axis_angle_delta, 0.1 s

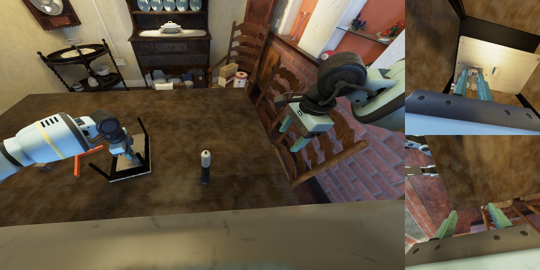R 396 -302 293, 0 0 -100, 100 -1 0, 71. L 493 307 101, 0 -1 -100, 98 21 -1, 21. Base. Camera 141 -5 634, 64 -4 -77, -6 -100 0

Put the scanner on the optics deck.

right position: 0.0 0.0 0.0
left position: -0.3 -0.3 -0.3; gripper: 0.0
